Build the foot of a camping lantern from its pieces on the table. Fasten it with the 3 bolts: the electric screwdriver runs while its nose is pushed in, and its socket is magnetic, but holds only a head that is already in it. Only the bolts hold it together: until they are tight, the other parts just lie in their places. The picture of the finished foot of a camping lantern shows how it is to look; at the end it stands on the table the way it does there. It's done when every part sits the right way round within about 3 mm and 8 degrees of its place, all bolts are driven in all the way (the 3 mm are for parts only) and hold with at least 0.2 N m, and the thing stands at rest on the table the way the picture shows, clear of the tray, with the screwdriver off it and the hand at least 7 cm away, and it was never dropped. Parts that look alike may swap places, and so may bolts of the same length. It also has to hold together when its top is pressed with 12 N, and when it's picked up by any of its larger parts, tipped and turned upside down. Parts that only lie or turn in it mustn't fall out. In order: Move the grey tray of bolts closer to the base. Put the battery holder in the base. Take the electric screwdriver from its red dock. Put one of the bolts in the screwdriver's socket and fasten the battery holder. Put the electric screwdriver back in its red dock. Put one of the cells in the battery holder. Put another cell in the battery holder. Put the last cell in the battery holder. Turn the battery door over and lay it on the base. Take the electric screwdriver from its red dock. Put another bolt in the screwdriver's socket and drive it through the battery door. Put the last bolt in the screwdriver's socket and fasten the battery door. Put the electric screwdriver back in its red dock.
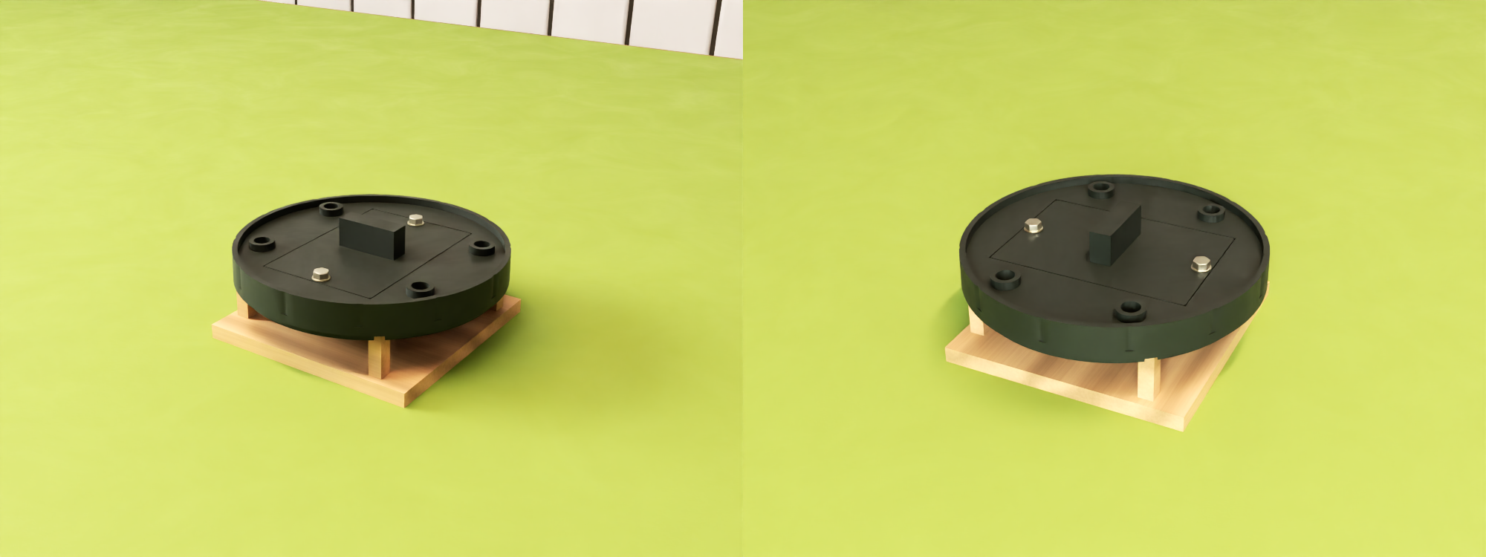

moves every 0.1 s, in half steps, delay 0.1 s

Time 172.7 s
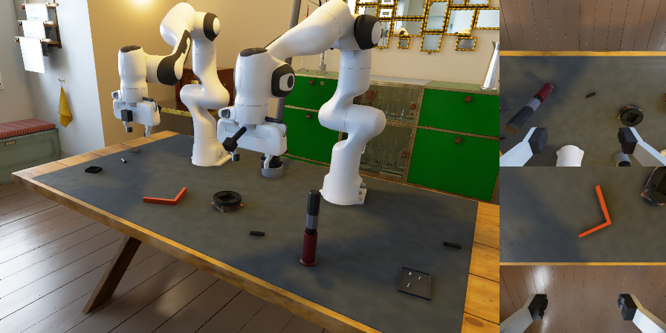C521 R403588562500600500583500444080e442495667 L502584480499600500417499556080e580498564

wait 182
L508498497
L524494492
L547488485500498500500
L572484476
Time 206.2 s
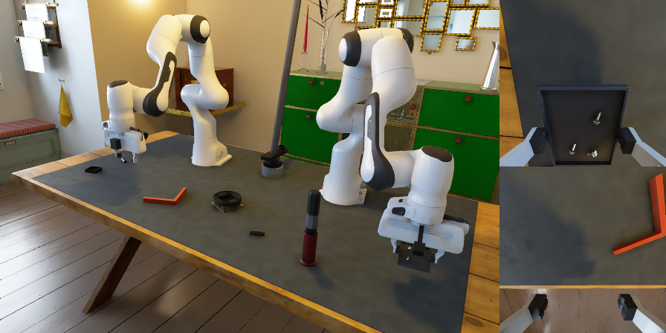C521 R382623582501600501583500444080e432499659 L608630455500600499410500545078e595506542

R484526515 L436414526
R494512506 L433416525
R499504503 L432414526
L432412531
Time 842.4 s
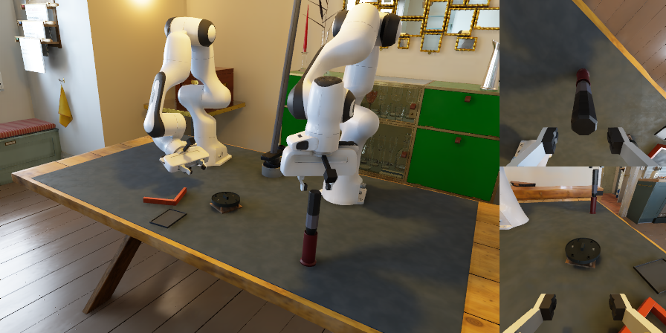C521 R451633590568534435431500428060e439501651 L547595474499600499401499490056e601494570

L500462500
L498480501
L498492501
hold
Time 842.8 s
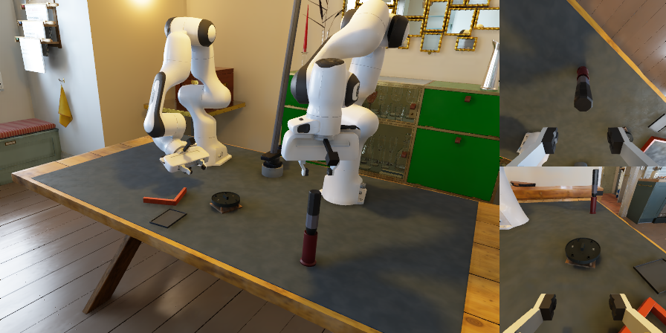C521 R451633590568534435431500428060e439501651 L547588474499600500401499490056e604494571

hold
hold
hold
hold
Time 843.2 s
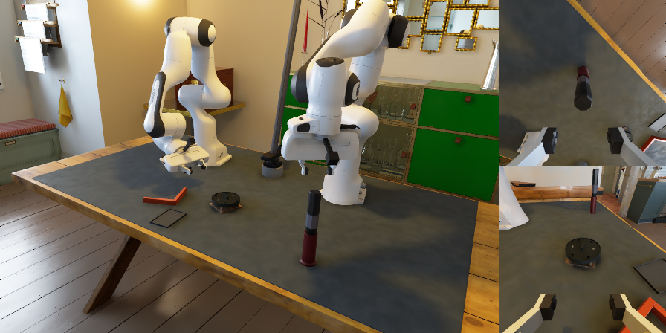C521 R451633590568534435431500428060e439501651 L547588474499600500401499490056e604494571

hold
hold
hold
hold
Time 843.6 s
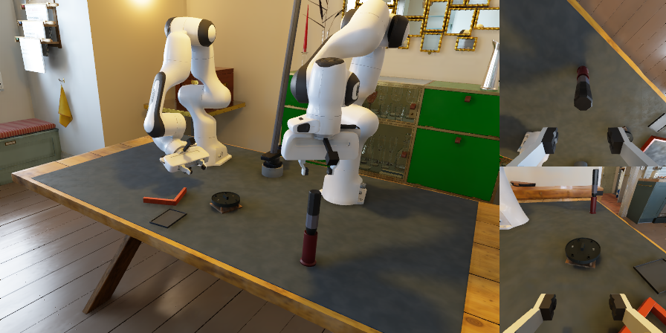C521 R451633590568534435431500428060e439501651 L547588474499600500401499490056e604494571

done
